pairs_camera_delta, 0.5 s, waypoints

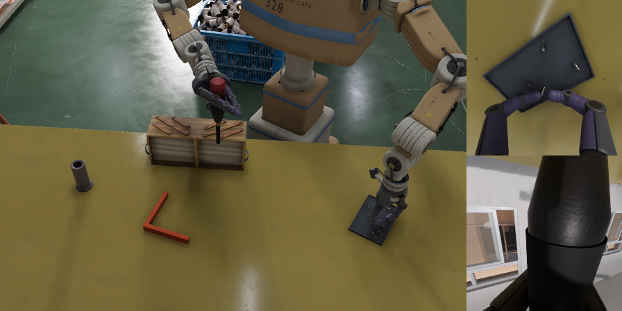R -23 -98 1049, 28 67 -69, 96 -18 21, 0, tips 0 24 143, 0 31 158. L 411 185 1259, 3 76 64, 89 -31 33, 9, tips 0 13 130, 0 -13 130. Base. Camera 1781, 1 -71 -70

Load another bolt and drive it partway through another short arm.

R: position x=+0 y=+0 z=+0 rotation rx=+0.4 ry=-0.1 rz=+0.1 thumb thumb_x=+9 thumb_y=+34 thumb_z=-35 index index_x=-9 index_y=-62 index_z=-22 | L: position x=-1 y=+8 z=+8 rotation rx=-0.1 ry=-0.1 rz=+0.1 grip=-1 thumb thumb_x=+0 thumb_y=-1 thumb_z=+0 index index_x=+0 index_y=+1 index_z=+0 | base forward=+0 left=+0 turn_left=+0.0
